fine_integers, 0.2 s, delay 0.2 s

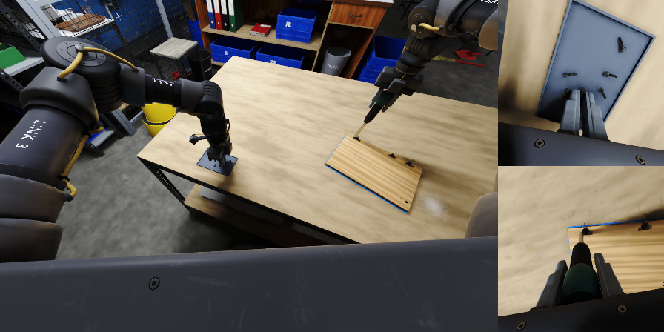R 617 -507 184, 0 0 -100, -58 -82 0, 36. L 513 86 15, 0 0 -100, 96 -29 0, 6. Base. Camera 120 -4 579, 54 -3 -84, -5 -100 0
61659,-50708,18352,29930,-9546,-23,3568,51313,8596,1503,-25147,-18746,-16,624,0,0,0

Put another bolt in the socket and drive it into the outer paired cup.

61625,-50743,17963,29928,-9548,-25,0,51230,8588,1286,-25151,-18737,-3,24,-1,0,1
